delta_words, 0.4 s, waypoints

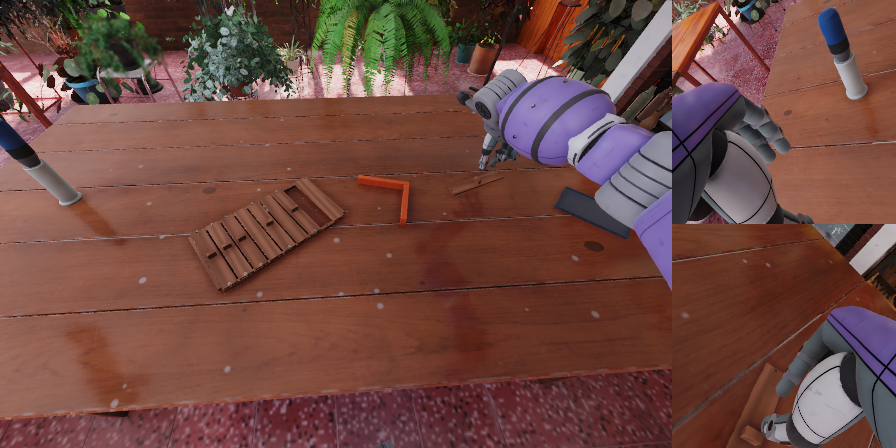R 390 418 549, 0 100 0, 91 0 41, 10, tips 15 29 125, 16 64 125, 6 44 74, -10 40 66. L -659 229 199, 5 100 -1, 55 -4 -83, 58, tips 15 -10 124, 21 -83 125, 4 -83 125, -12 -84 122. Base. Head -18 50. Camera 476, 0 77 64, 100 0 0

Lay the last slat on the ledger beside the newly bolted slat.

R left 1 down 9 tipaway 0 open 1t500499499i500500500m500500500r500500500 L right 0 open 1t500500500i500500500r500499500 B500500500
